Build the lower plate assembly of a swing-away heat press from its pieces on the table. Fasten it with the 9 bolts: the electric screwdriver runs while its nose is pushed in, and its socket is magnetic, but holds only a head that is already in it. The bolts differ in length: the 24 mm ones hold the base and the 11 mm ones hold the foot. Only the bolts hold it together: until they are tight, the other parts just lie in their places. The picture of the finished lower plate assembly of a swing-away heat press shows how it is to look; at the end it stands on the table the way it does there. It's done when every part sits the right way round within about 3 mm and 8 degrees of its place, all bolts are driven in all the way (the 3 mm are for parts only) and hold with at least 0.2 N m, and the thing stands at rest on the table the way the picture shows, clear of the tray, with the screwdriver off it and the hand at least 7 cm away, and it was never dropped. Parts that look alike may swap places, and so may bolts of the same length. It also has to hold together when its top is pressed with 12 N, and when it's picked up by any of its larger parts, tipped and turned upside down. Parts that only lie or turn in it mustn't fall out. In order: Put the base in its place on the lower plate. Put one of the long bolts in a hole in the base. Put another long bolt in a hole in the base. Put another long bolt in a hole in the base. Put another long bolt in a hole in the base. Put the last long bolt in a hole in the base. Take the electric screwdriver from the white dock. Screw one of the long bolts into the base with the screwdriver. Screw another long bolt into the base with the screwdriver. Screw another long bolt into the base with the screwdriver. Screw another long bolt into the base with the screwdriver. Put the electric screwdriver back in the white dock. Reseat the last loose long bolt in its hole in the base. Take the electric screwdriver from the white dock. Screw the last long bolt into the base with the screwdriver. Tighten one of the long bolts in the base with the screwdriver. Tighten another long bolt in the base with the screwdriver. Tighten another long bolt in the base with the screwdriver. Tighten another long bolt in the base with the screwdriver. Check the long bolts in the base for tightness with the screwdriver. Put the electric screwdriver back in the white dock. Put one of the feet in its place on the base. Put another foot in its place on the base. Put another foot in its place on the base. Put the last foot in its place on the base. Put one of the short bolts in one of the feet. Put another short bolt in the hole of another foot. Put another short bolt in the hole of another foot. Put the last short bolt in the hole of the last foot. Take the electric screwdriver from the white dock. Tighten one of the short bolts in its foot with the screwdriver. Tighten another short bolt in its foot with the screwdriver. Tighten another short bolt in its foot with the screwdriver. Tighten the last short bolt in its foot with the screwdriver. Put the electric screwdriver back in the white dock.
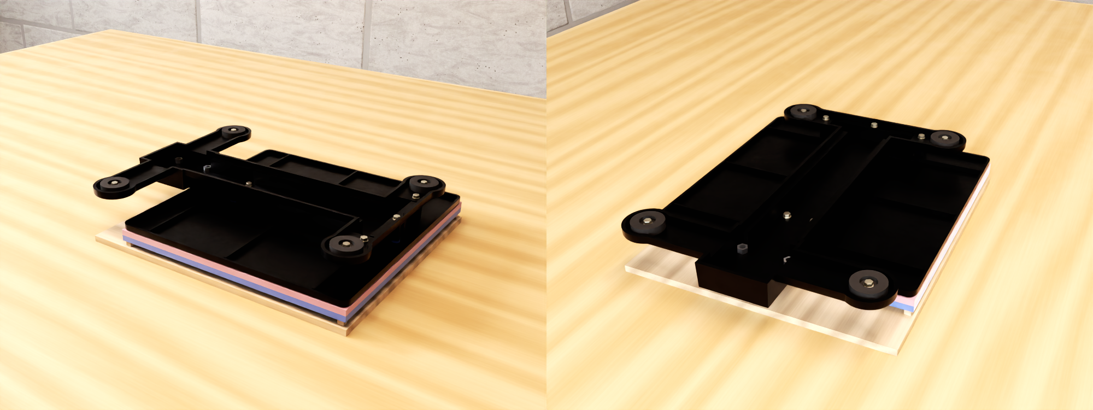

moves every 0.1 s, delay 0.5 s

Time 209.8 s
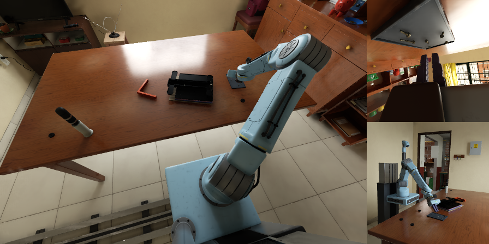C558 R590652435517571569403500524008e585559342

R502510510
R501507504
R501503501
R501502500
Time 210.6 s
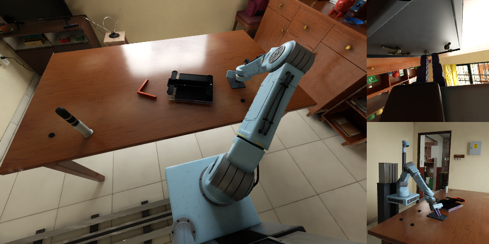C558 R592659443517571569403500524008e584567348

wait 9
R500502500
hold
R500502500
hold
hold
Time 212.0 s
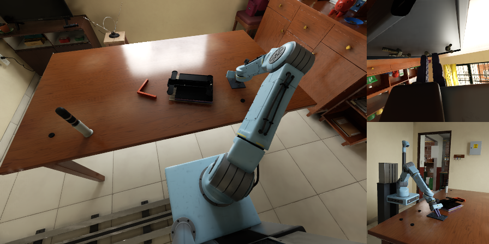C558 R592659443517571569403500524008e584567348

hold
hold
hold
hold
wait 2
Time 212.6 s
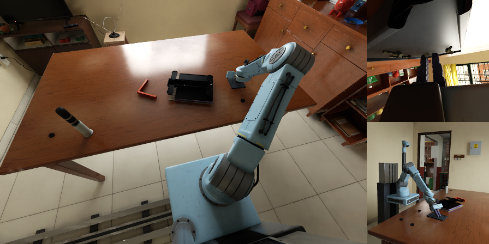C558 R592660443517571569403500524008e585567348

hold
hold
hold
hold
R500501500500500500495
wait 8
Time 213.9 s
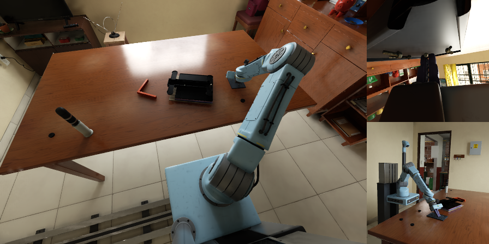C558 R592660443517570569403500524002e585568348

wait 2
R500500500
R500496500
R500493500
R500496500
R500502500
R500504500
R500503500
R500503500
hold
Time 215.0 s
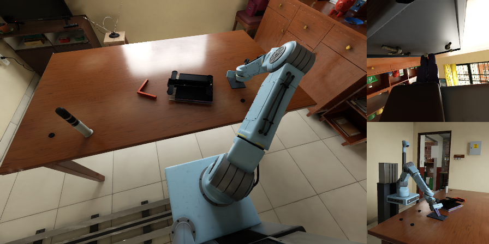C558 R592658443517571569403500524002e584566348

hold
hold
hold
hold
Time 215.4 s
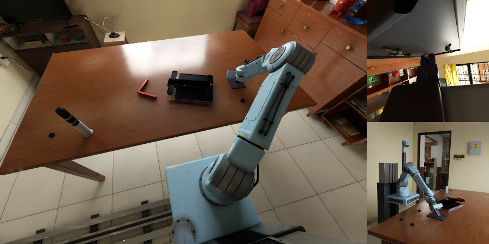C558 R592660443517571569403500524002e584567348

hold
R500500500500500500504
hold
R500500500500500500514
R500500500500500500503
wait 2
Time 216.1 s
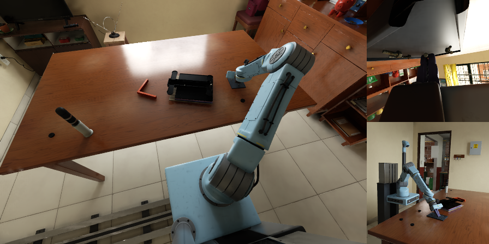C558 R592660443517571569403500524002e585567348

hold
hold
hold
hold
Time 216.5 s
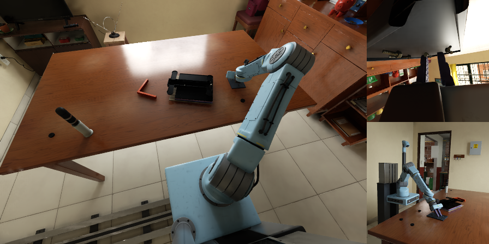C558 R592660443517571569403500524007e585567348

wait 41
R500497500
R501494499
R500487496
R498482492
R496480486
R495484481
R496493484
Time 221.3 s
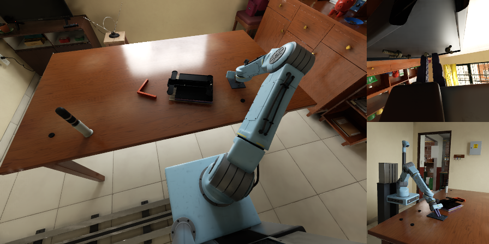C558 R592659443517571569403500524008e584566348

R497502492
R499506499
R500503500
hold
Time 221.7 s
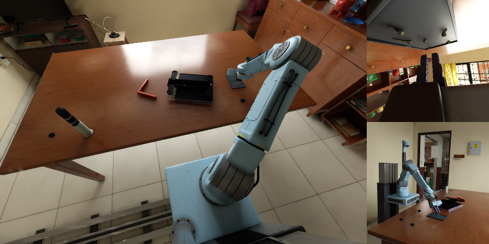C558 R591652438517571569403500524008e584558343

hold
R500501500
hold
hold
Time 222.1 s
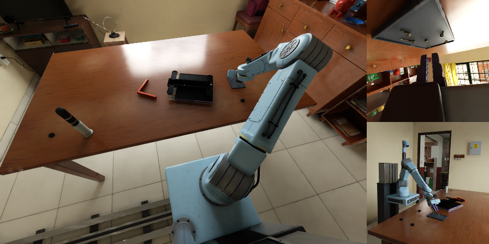C558 R590652435517571569403500524008e585558342

hold
hold
hold
hold
hold
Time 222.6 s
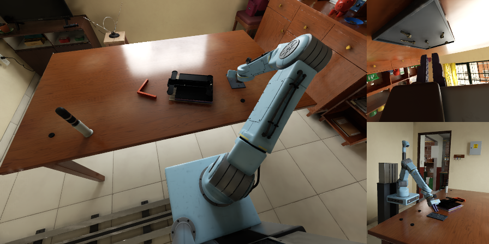C558 R590652435517571569403500524008e585559342

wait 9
R501502502
R502504506
R502508511
R503511516
R503513515
R503511511
R501508506
R501504503
R501502501
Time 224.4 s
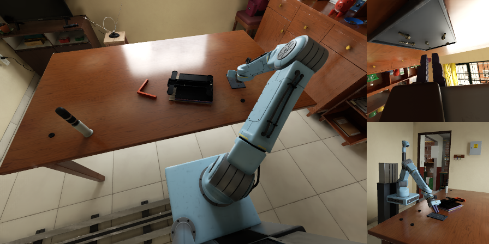C558 R591655440517571569403500524008e584563345

hold
R500501500
hold
hold
